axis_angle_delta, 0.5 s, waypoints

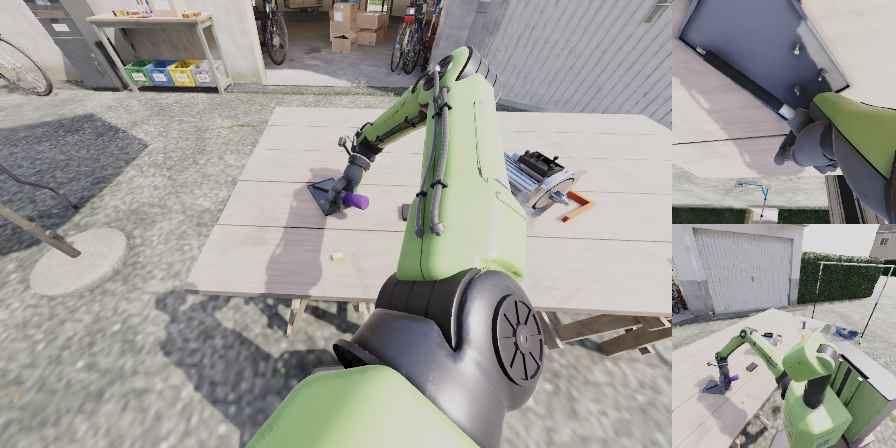R 418 -357 58, 8 100 -2, -26 0 -97, 0, tips 10 57 120, 19 43 118, 6 46 74, -10 35 63. Base. Head -48 50. Camera 102 -58 490, 43 -48 -77, -74 -67 0

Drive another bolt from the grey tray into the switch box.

position: -0.1 0.1 0.3; rotation: 0.92 0.37 -0.09 0.7; thumb: 1.0 2.6 -1.5; index: 0.2 -0.9 -0.5; middle: 0.0 -0.1 -0.3; ring: 0.0 0.1 -0.3
base: 0.0 0.0 0.0
head: 0.1 0.1
